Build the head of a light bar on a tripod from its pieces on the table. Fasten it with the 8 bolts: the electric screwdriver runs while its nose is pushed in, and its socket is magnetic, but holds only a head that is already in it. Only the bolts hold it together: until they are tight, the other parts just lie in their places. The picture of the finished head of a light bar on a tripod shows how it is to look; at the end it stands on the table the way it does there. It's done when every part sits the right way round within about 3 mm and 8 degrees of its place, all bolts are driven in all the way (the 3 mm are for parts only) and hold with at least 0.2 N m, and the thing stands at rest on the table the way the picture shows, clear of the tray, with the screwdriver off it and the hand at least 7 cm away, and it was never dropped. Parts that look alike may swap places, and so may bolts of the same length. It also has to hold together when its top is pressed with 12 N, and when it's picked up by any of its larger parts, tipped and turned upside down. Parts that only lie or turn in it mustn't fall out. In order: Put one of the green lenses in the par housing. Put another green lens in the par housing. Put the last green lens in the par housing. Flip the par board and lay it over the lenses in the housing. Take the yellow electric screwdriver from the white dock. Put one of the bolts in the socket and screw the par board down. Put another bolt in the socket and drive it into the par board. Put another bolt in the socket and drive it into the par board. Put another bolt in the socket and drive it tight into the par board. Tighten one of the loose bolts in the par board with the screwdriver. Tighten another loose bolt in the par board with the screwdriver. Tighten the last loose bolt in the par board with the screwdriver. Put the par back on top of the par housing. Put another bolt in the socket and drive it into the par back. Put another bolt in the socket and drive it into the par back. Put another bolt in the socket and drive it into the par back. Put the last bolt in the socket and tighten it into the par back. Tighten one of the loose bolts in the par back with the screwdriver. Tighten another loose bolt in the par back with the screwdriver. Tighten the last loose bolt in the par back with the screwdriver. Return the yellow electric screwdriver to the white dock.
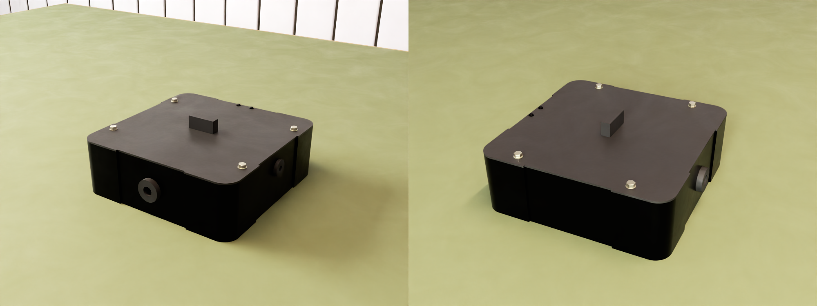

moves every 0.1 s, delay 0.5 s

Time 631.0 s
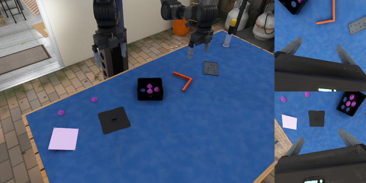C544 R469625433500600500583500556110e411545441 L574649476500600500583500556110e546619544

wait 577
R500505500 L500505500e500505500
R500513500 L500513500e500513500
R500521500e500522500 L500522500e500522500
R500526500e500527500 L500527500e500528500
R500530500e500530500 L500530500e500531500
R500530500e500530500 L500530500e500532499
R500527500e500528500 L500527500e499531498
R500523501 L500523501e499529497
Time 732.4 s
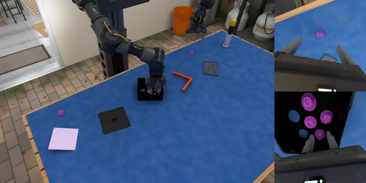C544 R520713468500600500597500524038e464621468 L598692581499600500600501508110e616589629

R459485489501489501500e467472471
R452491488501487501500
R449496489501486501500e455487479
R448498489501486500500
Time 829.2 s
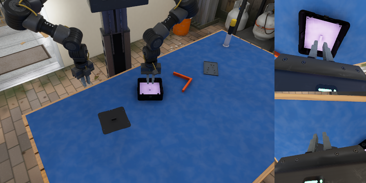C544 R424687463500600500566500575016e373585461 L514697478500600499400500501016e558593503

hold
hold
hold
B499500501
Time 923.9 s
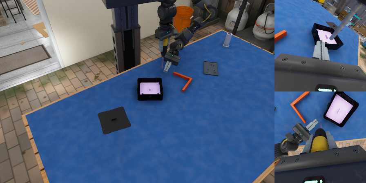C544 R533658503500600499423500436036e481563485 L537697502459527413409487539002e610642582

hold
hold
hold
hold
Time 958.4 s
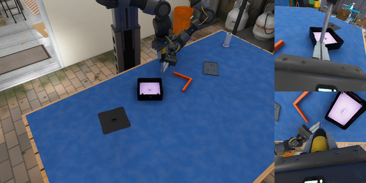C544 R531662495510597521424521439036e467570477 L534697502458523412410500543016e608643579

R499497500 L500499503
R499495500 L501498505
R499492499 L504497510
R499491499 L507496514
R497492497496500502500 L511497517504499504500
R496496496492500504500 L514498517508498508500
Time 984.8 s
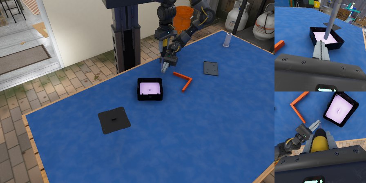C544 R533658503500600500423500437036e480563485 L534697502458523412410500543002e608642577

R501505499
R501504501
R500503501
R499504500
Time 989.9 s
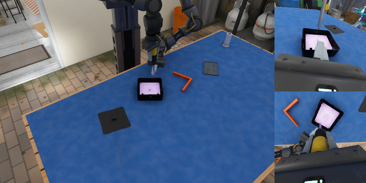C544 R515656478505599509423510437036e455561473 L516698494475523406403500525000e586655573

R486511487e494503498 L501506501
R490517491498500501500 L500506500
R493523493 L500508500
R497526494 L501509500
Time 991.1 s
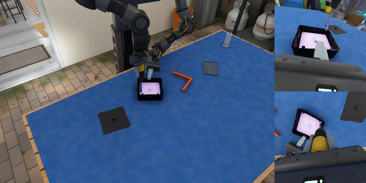C544 R500673464500600500423500436036e448570470 L513703492479521404402499521000e578658574

hold
hold
hold
hold
hold
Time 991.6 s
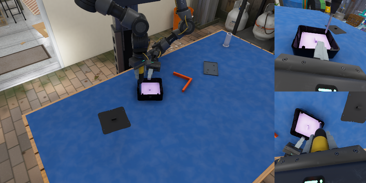C544 R499674464500600500423500436036e448572470 L513703492479521404402499521000e578658574

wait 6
R500502498
R500505498
R500506498
R501505499
R501504498
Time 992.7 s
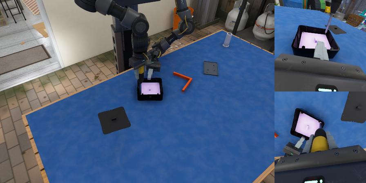C544 R499674464500600500423500436036e448572470 L513703492479521404402499521000e578658574

R501505497
R501504498
R501501500
R500502501
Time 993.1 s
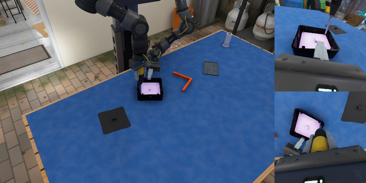C544 R499677464500600500423500436036e448573470 L513703492479521404402499521000e578658574

R499502501
R499501499
R498501498
R499501497
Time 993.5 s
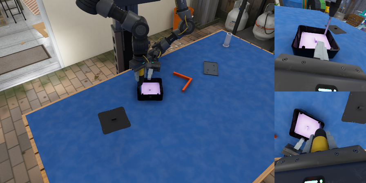C544 R499677463500600500423500436036e449574470 L513703492479521404402499521000e578658574

R500501497
R502501498
hold
hold
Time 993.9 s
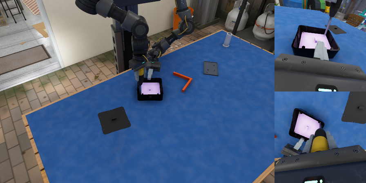C544 R499678464501600499423500436036e448574470 L513703492479521404402499521000e578658574

R500501499
hold
hold
hold
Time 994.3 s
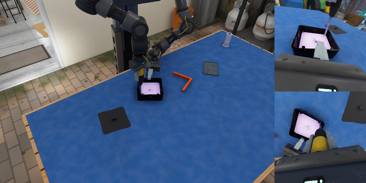C544 R499678463500600500423500436036e449574470 L513703492479521404402499521000e578658574

hold
hold
hold
R500503499
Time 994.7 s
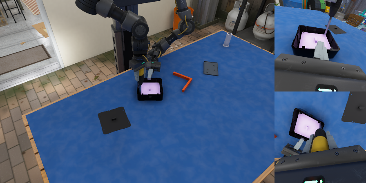C544 R499678464500600500423500436036e448574470 L513703492479521404402499521000e578658574

hold
R500504499
hold
R500504499
R501504499
hold
R500504499
R500505499
hold
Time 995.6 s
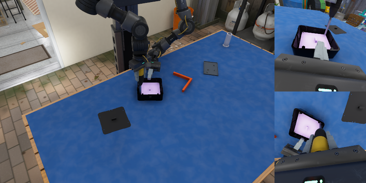C544 R499678464500600499423500436036e448574470 L513703492479521404402499521000e578658574

hold
hold
hold
hold
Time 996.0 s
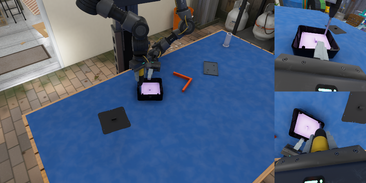C544 R499678464500600499423500436036e449575470 L513703492479521404402500521000e578658574

R500505499
hold
hold
hold
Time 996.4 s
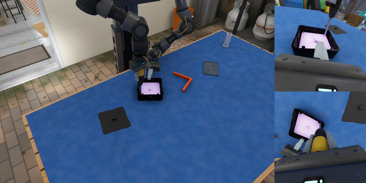C544 R499678464500600499423500436036e449575470 L513703492479521404402500521000e578658574

hold
hold
R500505499
hold
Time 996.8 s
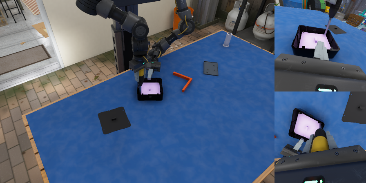C544 R499679464500600499423500436036e449575470 L513703492479521404402500521000e578658574

hold
hold
hold
hold
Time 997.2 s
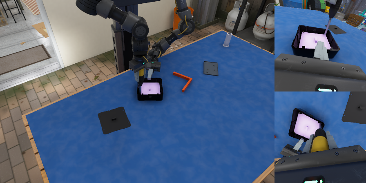C544 R499679464500600499423500436036e449575470 L513703492479521404402500521000e578658574

R500505499
hold
hold
hold
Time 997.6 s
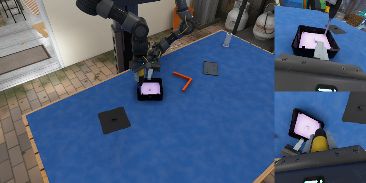C544 R499679464500600499423500436036e449575470 L513703492479521404402500521000e578658574

hold
hold
R500505499
hold
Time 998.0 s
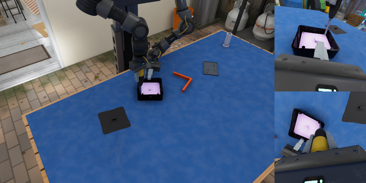C544 R499679464500600499423500436036e449575470 L513703492479521404402500521000e578658574

hold
hold
hold
hold
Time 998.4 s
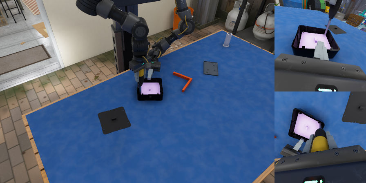C544 R499679464500600499423500436036e449575470 L513703492479521404402500521000e578658574

R500505499
hold
hold
hold
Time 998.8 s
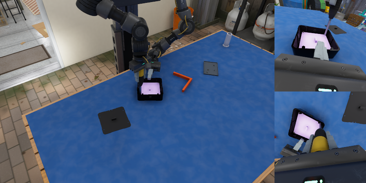C544 R499679464500600499423500436036e449575470 L513703492479521404402500521000e578658574

hold
hold
Re481548500
R500501499
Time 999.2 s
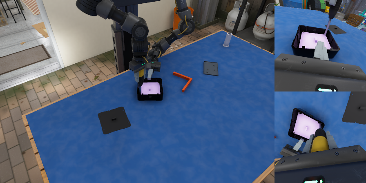C544 R499679464500600499424500435036e449575470 L513703492479521404402500521000e578658574

R499495498
R499491498e494494498
L501509501
hold
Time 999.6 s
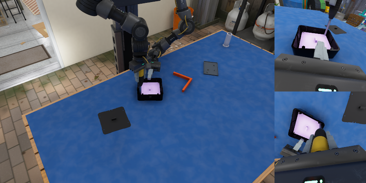C544 R499679464500600499423500436036e448580470 L513703492479521404402500521000e578658574

hold
hold
hold
hold
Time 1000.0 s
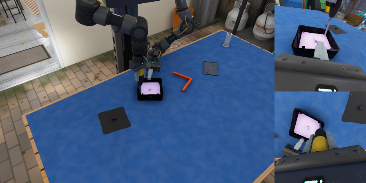C544 R499677464500600500423500436036e444584469 L513703492479521404402500521000e578658574

hold
hold
hold
hold
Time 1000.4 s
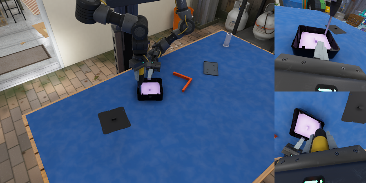C544 R499677464500600500423500436036e444584469 L513703492479521404402499521000e578658574

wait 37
R500492499
R501475499e500474498
R503466501e503460498 Le500501498
R508476506e509467501
R514491514 Le501503499
R524494521
R531493528
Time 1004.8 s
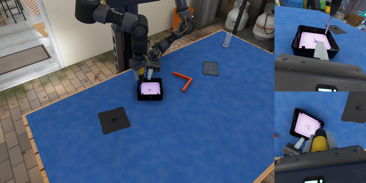C544 R499673464500600500423500436036e444580469 L513703492479521404402499521000e578658574

R536493535e536496511
R538493536e540490515 Le499500501
R537496534501501500500
R531503530
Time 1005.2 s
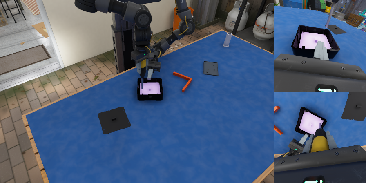C544 R505666469500600500423500436036e450571470 L513703492479521404402499521000e578658573

R524509521
R514519515
R507524507
R503524504
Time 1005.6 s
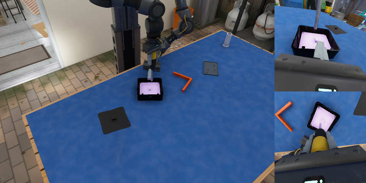C544 R520664484500600500423500436036e465570476 L513703492479520404402499521000e578658573

R501518502
R500511502
R501504500
hold
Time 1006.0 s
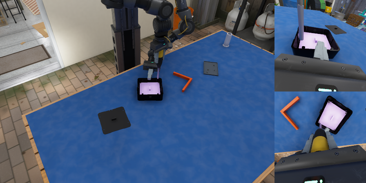C544 R527670491500600500422500437036e473575480 L513703492479521404402499521000e578658573

hold
hold
hold
hold
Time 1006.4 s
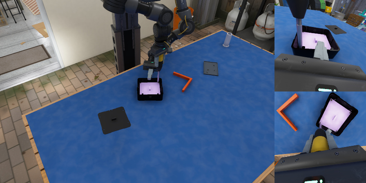C544 R527676492500600500422500437036e474579480 L513703492479521404402499521000e578658573

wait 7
R500500499
R501502498
R502504497
R502505498
R501504499
R500504499
R500505499
R500504499500500500500
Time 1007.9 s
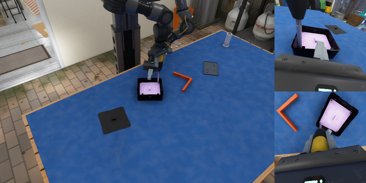C544 R527677492500600500422500437036e475580481 L513703492479521404402500521000e578658573

hold
R500504499
hold
hold
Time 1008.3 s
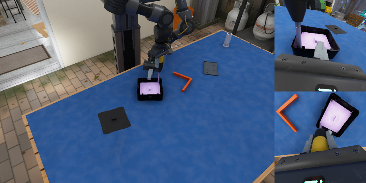C544 R528678491500600500422500437036e475581481 L513703492479521404402500521000e578658573

R500503499
R500504499
hold
hold
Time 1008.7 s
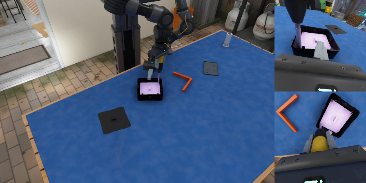C544 R528678491500600500422500437036e475581481 L513703492479521404402500521000e578658573

R500504499
hold
hold
R500504499
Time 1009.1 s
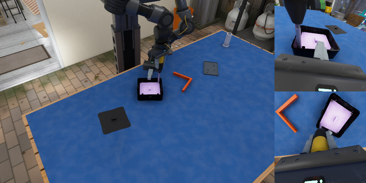C544 R528679491500600500422500437036e475581481 L513703492479521404402500521000e578658573

hold
hold
R500504499
hold
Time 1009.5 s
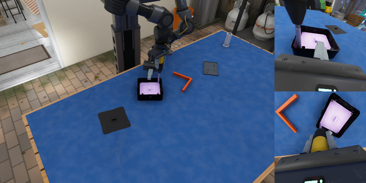C544 R528679491500600500423500437036e475581481 L513703492479521404402500521000e578658573

hold
R500504499
hold
R500505499
